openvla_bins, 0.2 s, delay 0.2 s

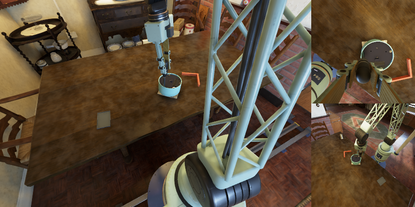R 55 -206 711, 17 67 72, 51 -69 52, 36. Base. Camera 669, 0 -61 -79

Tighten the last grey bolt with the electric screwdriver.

128 128 128 128 130 130 38 128 128 128
